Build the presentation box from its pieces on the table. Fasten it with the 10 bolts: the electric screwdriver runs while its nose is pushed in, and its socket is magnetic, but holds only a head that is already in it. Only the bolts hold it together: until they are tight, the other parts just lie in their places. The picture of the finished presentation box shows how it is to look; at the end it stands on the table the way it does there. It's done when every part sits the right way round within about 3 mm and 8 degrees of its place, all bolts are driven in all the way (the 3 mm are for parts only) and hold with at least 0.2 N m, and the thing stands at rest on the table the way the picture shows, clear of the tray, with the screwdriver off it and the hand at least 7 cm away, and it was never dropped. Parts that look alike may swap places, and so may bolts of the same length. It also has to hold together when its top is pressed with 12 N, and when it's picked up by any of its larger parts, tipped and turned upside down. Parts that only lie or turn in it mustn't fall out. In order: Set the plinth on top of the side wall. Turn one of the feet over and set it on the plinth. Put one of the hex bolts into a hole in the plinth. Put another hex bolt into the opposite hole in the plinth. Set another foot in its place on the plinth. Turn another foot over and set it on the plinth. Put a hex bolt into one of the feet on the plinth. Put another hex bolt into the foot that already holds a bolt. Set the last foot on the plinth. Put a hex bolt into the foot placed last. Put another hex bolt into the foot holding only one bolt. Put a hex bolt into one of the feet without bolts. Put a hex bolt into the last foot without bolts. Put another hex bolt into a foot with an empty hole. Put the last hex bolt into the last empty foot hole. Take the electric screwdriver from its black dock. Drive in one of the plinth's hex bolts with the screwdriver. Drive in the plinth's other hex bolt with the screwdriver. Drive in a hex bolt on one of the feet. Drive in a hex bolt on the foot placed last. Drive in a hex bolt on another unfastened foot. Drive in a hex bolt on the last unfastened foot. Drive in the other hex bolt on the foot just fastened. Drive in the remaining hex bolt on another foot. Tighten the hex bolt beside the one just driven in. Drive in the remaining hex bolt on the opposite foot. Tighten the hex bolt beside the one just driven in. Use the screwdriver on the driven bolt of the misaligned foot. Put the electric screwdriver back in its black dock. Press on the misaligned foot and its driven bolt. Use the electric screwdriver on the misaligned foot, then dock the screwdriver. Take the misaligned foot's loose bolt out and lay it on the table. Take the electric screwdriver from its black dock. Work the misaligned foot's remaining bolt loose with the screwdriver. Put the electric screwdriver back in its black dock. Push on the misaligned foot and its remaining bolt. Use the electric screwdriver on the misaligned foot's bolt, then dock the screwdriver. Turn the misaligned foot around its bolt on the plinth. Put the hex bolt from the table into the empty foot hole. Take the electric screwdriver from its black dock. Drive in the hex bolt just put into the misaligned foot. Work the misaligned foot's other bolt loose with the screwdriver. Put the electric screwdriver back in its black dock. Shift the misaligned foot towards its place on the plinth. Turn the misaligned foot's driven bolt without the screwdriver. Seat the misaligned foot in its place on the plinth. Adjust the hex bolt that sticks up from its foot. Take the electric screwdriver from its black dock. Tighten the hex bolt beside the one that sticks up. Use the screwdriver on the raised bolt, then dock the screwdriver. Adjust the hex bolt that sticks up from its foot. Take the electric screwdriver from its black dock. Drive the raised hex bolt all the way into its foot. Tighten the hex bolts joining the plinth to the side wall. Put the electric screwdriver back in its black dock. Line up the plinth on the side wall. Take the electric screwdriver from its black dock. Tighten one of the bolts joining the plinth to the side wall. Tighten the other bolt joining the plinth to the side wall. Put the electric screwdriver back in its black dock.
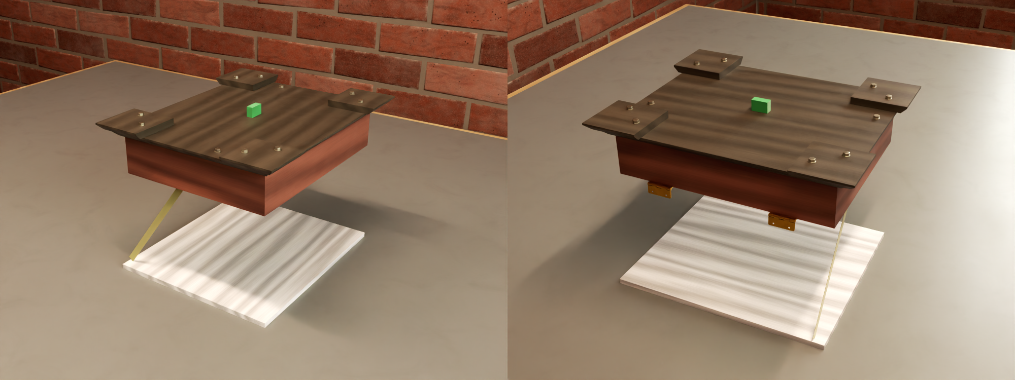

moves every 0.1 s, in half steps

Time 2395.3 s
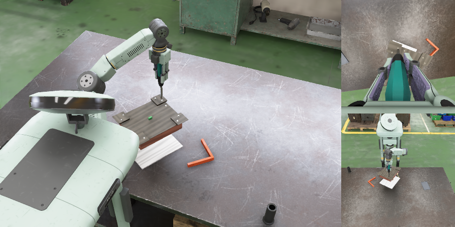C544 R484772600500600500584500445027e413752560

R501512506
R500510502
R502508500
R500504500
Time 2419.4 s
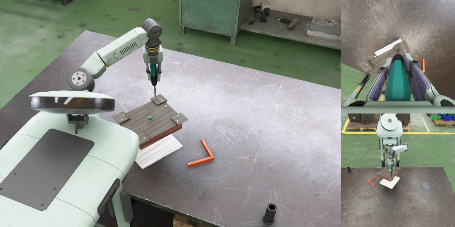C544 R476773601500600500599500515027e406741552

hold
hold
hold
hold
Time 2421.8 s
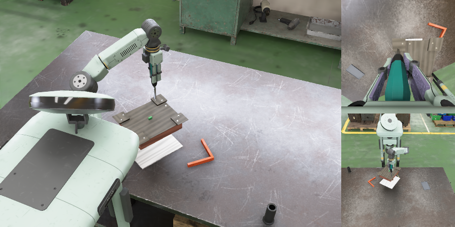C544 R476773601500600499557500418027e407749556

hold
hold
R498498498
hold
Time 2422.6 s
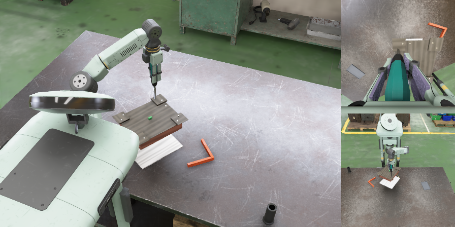C544 R476773601500600500557500418027e407749556

hold
hold
hold
hold
hold
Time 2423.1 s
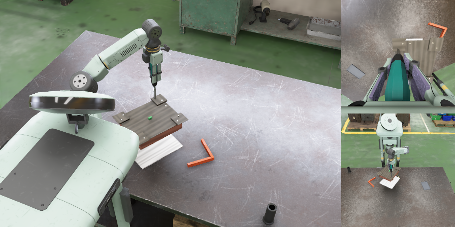C544 R476773601500600500557500418027e407749556

hold
hold
hold
hold
hold
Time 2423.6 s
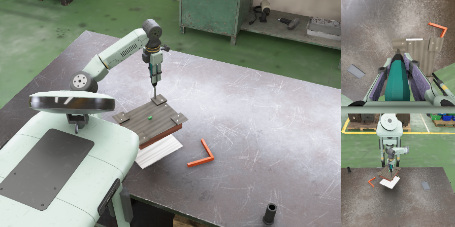C544 R476773601499600500557500418027e407749556

hold
hold
hold
hold
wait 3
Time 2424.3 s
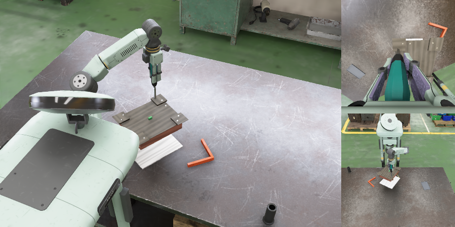C544 R476773601500600500557500418027e407749556

hold
hold
hold
hold
hold
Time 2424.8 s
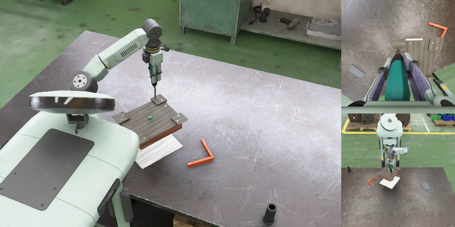C544 R476773601500600500557500418027e407749556

hold
hold
hold
hold
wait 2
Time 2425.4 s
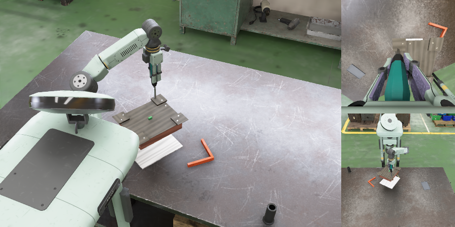C544 R476773601500600500557500418027e407749556

hold
hold
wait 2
R500498500
hold
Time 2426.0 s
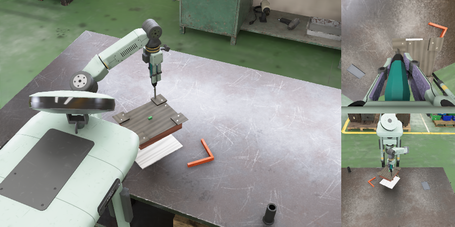C544 R476773601499600500557500418027e407749556

hold
hold
hold
R500498500500482500500
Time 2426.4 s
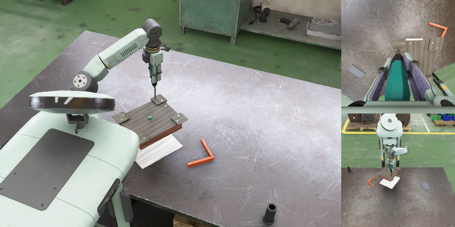C544 R476773601499600500558500418027e407749556

R500498500500452500500
R500498500500428500500
R500498498500420500500
R500498498500420500500
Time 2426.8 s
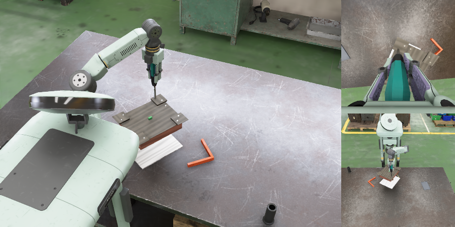C544 R476773601500600500590500456027e407746555

R500498500500420500500
R500498500500434500500
R500498500500466500500
hold
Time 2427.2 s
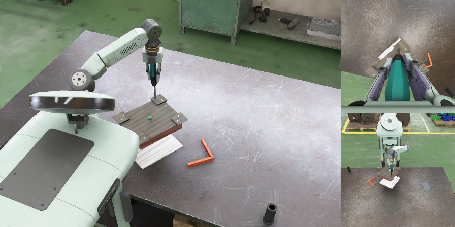C544 R476773601500600499600500491027e406743553

hold
hold
hold
hold
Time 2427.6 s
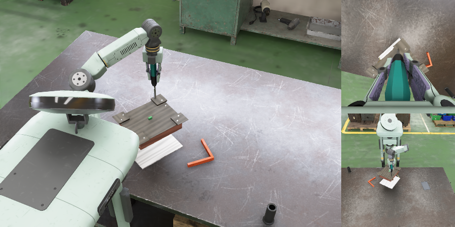C544 R476773601500600499600500491027e406743553

hold
hold
hold
hold
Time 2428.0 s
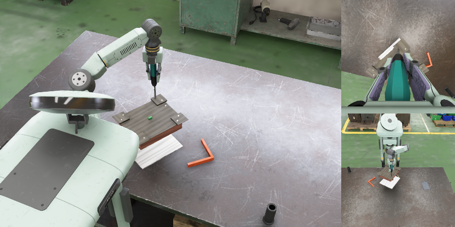C544 R476773601500600499600500491027e406743553

R500498500500498500500
R500498500500474500500
R500498500500442500500
R500498498500422500500e498498498
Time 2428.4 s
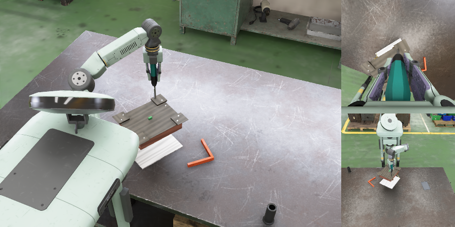C544 R476773601500600499600500509027e406742552

R500498498500418500500e499508504
R500498500500418500500
R500498500500422500500e500504502
R500498500500470498500
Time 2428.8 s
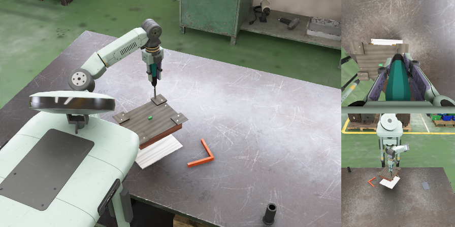C544 R476773601500600499576501565027e406742552

R500498500500532498500e501524516
R500498500500572498500
R502498500500582500500
R502498500500582500500e503506506
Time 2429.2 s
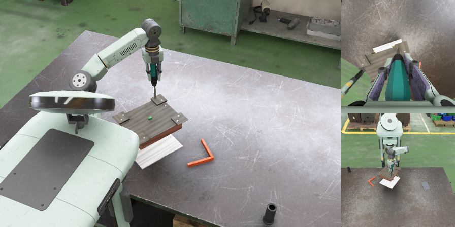C544 R476773601500600499597501523027e406747555

R500498500500580500500
R500498500500556498500
hold
R500498500
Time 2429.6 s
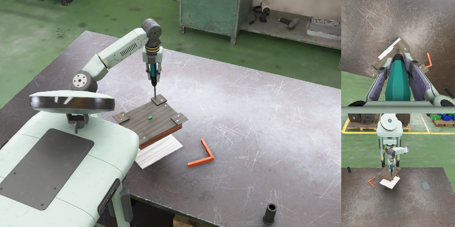C544 R476773601500600499600500491027e407748556

R500498498500500500500
hold
hold
R500498500
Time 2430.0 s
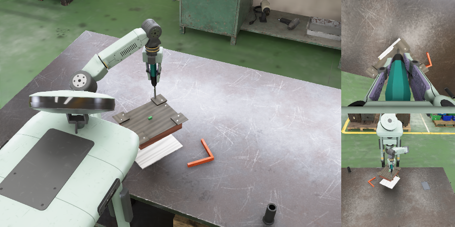C544 R476773601500600499600500491027e406748556

hold
hold
hold
hold
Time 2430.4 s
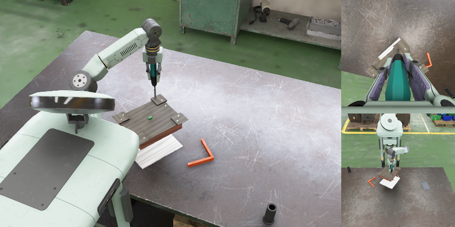C544 R476773601500600499600500491027e407748556

hold
hold
hold
hold
hold
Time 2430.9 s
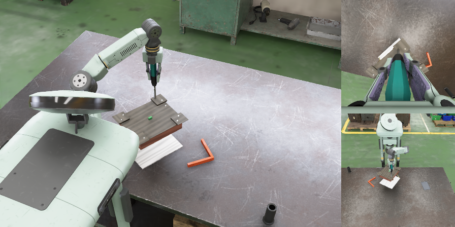C544 R476773601500600499600500491027e407748556

R500498500500474500500
R500498500500442500500
R500498500500422500500
R500498498500420500500
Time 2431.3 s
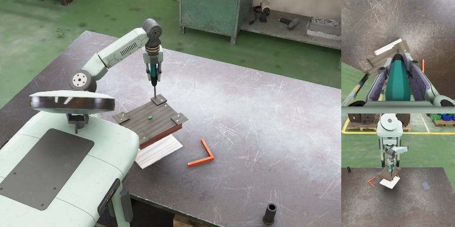C544 R476773601500600499597501525027e406745554

R500498498500420500500
R500498498500422500500
R500498500500470500500
R500498500500532500500
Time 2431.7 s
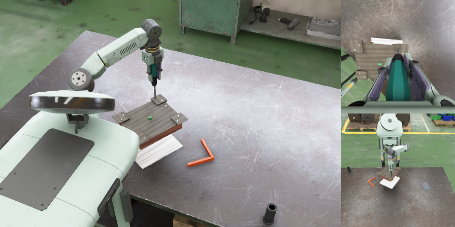C544 R476773601500600499577500564027e406742552

R500498500498572500500
R500498500500582500500
R500498500500582500500
R500498500500578500500
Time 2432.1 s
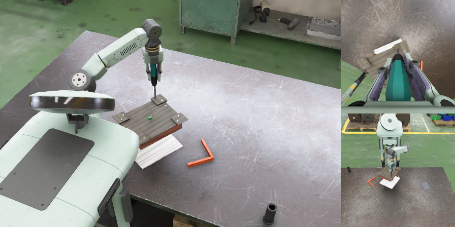C544 R476773601500600499599500516027e406746554

R500498500500556500500
R500498500500524500500
hold
hold
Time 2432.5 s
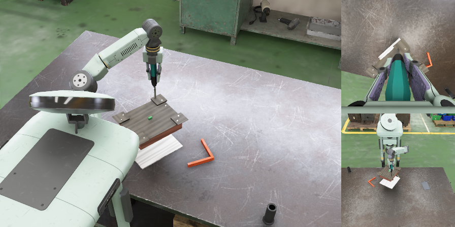C544 R476773601499600499600501491027e407747555

hold
hold
hold
hold
hold
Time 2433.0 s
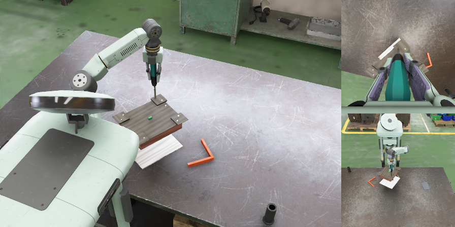C544 R476773601499600499600501491027e407747555

hold
hold
hold
hold
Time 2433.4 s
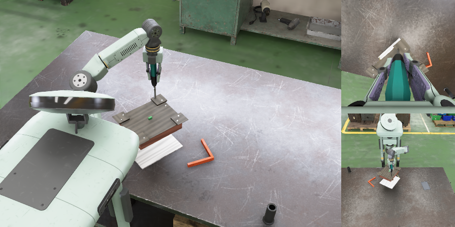C544 R476773601499600499600501491027e407747555

hold
hold
hold
hold
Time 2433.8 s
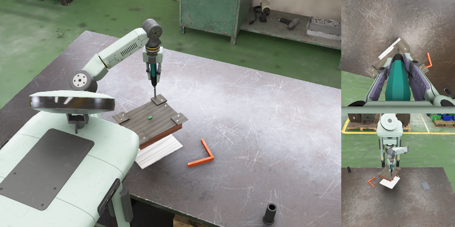C544 R476773601499600499600501491027e407747555

hold
hold
hold
hold
hold
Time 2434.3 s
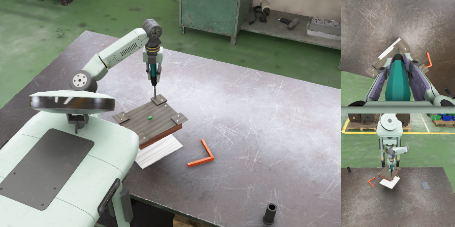C544 R476773601499600499600501491027e407747555

hold
hold
hold
hold
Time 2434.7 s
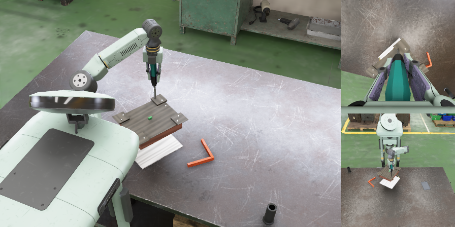C544 R476773601499600499600501491027e407747555

hold
hold
hold
hold
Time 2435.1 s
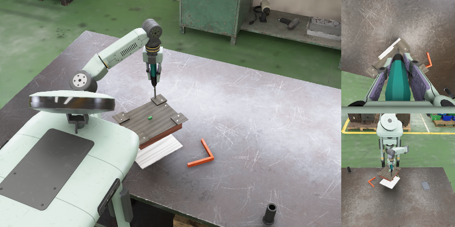C544 R476773601499600499600501491027e407747555

hold
hold
hold
hold
hold
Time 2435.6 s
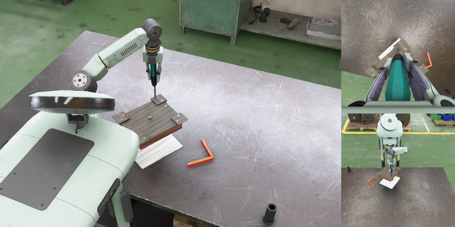C544 R476773601499600499600501491027e407747555

hold
hold
hold
hold
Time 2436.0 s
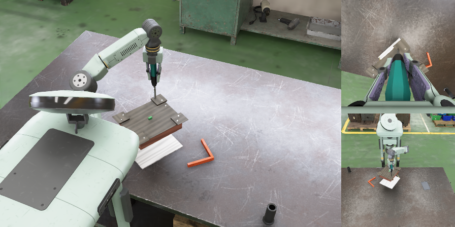C544 R476773601499600499600501491027e407747555

hold
hold
hold
hold
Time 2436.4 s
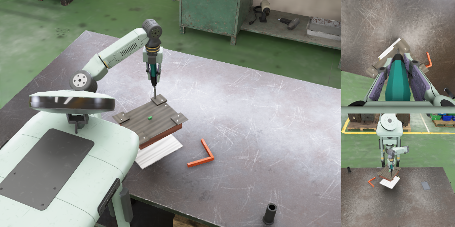C544 R476773601499600499600501491027e407747555

hold
hold
R500498500500506500500
R500496500500516500500
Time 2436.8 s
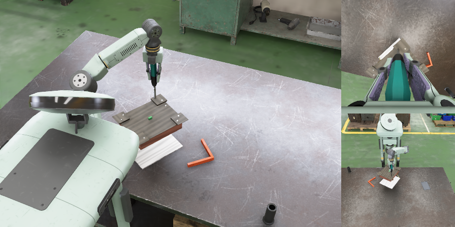C544 R476773601499600499599501489027e407747555

R500496500500524500500
R500496498500526498500
R500496498500528498500
R500496498500528500500
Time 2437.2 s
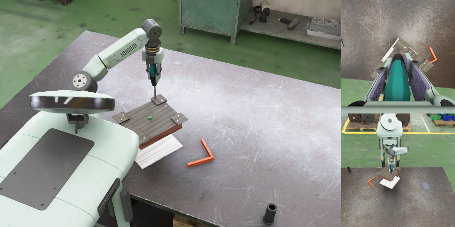C544 R476773601500600499595500470027e407748556

R500496498500528500500
R498496498500528500500
R498496500500530500500
R500496502498528500500
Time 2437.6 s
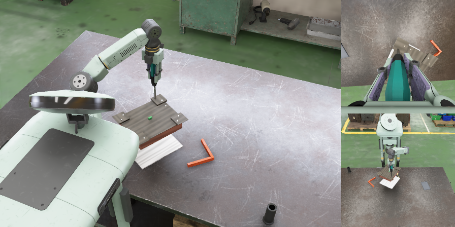C544 R476773601500600500587500451027e406749557

R500496502498528500500
R500496500500528500500
R502496498502528500500
R502496498502528500500
